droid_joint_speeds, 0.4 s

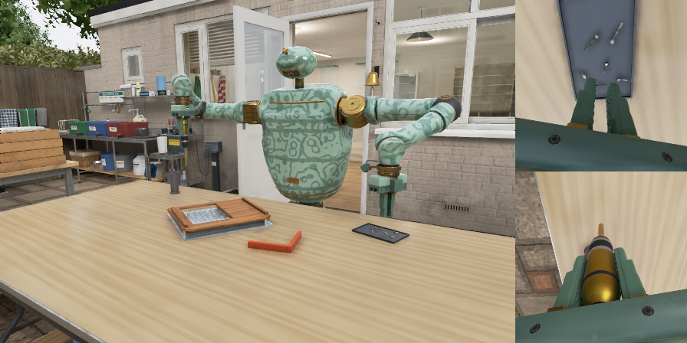R joints 99 90 -62 120 -136 148 53, 350 -437 1059, 0 -1 -100, 98 18 0, 31. L joints 48 94 -58 122 105 -83 113, 349 442 835, 0 0 -100, -85 52 0, 14. Torso joints 261. Base. Camera 1456 730 1182, -80 -56 -19, -57 82 -2

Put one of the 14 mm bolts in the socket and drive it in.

[0.03, -0.69, 0.04, 0.11, 0.00, 0.10, 0.73, 0.84, -0.10, -0.05, -0.10, -0.09, -0.19, 0.21, -0.04, 0.85, 0.000, 0.000, 0.000, 0.000]
